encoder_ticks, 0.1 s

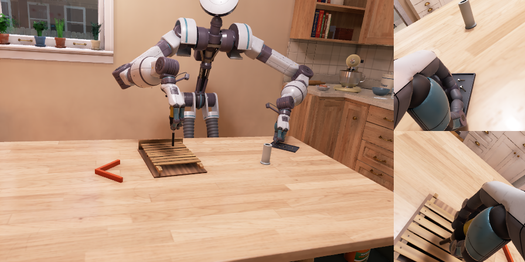R joints 61 50 -32 94 49 -76 18, 779 -398 174, -10 -4 -99, 99 9 -11, 21, tips 22 38 153, 34 78 154, 9 81 154. L joints 54 64 -64 114 35 -38 50, 604 240 3, 0 -18 -98, -96 26 -5, 0, tips 24 -49 133, 28 -65 135, 9 -54 82. Torso joints 490. Base. Camera 2050 -702 539, -91 30 -29, 29 96 8
2742,2619,1689,3121,2607,1178,2251,21,22,38,153,34,78,154,9,81,154,2666,2778,1316,3347,2442,1615,2620,0,24,-49,133,28,-65,135,9,-54,82,490,0,0,2048

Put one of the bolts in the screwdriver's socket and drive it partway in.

2743,2619,1689,3122,2607,1177,2251,6,24,62,145,32,67,151,8,67,148,2671,2781,1314,3352,2446,1613,2620,0,24,-53,131,29,-63,134,9,-55,79,490,0,0,2048
